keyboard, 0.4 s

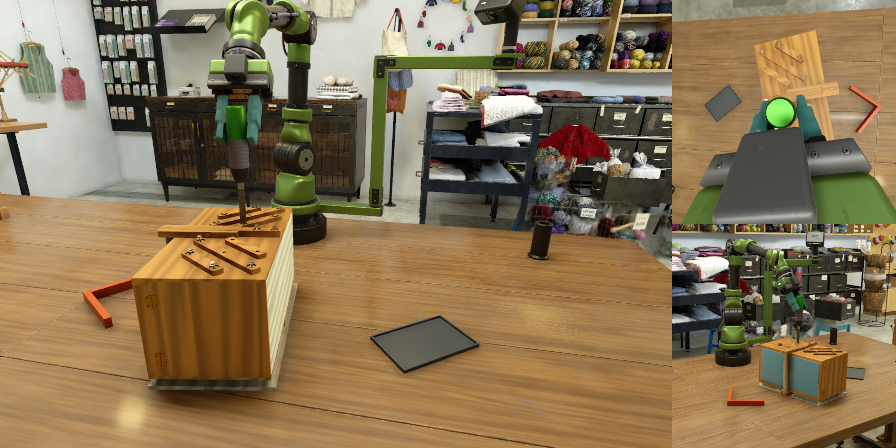R -153 77 643, 0 82 -57, -100 1 2, 35. Camera 400, 0 33 95, 100 -1 0

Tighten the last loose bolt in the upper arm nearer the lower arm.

> f1 x10
